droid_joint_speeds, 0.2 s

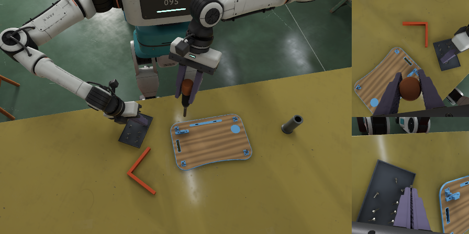R joints 86 58 -100 110 -78 60 -118, 412 -160 45, -4 43 -90, 28 87 40, 2. L joints 121 21 -96 101 -75 76 -135, 456 -5 281, 28 -20 -94, -57 -82 0, 35. Torso joints 298. Base. Camera 806 -93 871, -43 7 -90, 16 99 0

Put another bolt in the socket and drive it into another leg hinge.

[-0.40, 0.02, 0.24, -0.51, 1.00, -0.25, 0.05, 1.00, -0.02, -0.30, 0.03, -0.20, -0.02, -0.01, 0.11, 0.81, 0.000, 0.000, 0.000, 0.00]
